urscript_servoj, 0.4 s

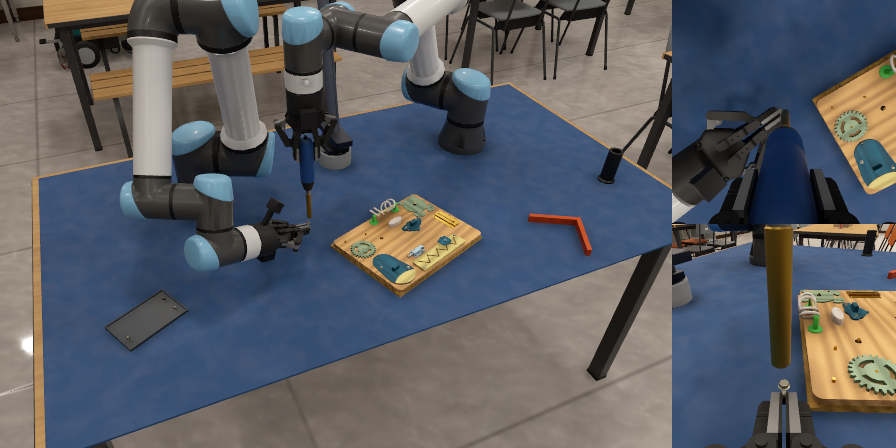R joints -26 15 132 81 49 16, 366 -246 81, -33 89 -31, 94 35 1, 2. L joints 55 28 63 91 90 42, 354 -221 288, 0 0 -100, 21 98 0, 32. Camera 1337 -578 925, -71 31 -63, 40 92 1
servoj([-0.4574, 0.2568, 2.3028, 1.4077, 0.8535, 0.2778]) # right
rq_move(249) # right
servoj([0.9517, 0.4905, 1.1041, 1.5956, 1.5759, 0.7411]) # left
rq_move(159) # left

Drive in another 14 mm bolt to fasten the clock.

servoj([-0.4557, 0.3134, 2.2894, 1.3471, 0.8325, 0.2176]) # right
rq_move(254) # right
servoj([0.9516, 0.4891, 1.1063, 1.5962, 1.5759, 0.7431]) # left
rq_move(255) # left
